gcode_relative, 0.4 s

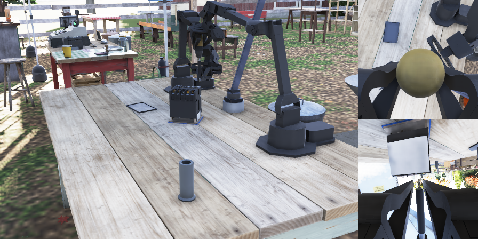R 153 -46 160, 70 66 -28, -68 73 3, 15. L 161 -46 302, 9 -47 -88, -98 -19 0, 35. Camera 897 1484 525, -36 -88 -31, -92 39 -2

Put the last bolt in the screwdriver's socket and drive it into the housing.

T1 G91 G1 X-6.4 Y-7.2 Z1.1 A-0.4 B0.1 C-0.3 S14.8
T2 G91 G1 X0.0 Y-0.7 Z-1.3 A0.2 B0.0 C0.0 S25.1
